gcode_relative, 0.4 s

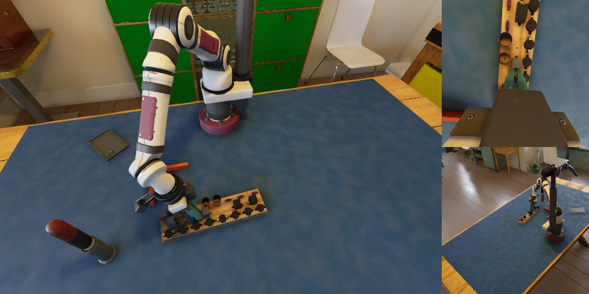R 411 -137 40, 5 29 -96, 99 9 8, 6. Camera 654 -95 614, -63 9 -77, 18 98 -3

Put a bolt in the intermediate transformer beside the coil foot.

G91 G1 X-0.3 Y0.3 Z3.8 A0.0 B0.0 C0.0 S0.5
